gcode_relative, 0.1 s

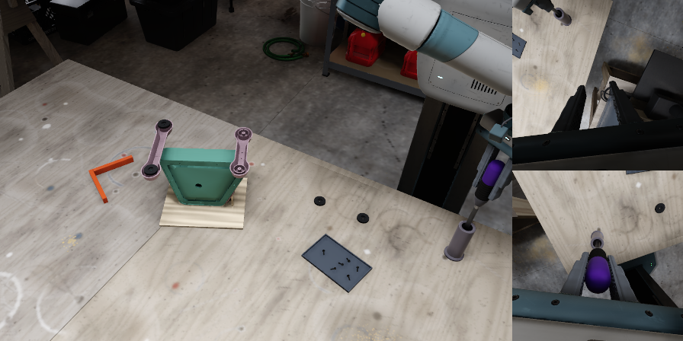R 398 137 242, 0 0 -100, -48 -88 0, 33. L 526 335 400, 0 0 -100, -48 88 0, 44. Base. Camera 1260 91 976, -60 -38 -70, -54 84 0

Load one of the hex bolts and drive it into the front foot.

T1 G91 G1 X0.1 Y-0.1 Z11.2 A0.0 B0.0 C0.0 S23.1
T2 G91 G1 X0.0 Y0.5 Z10.9
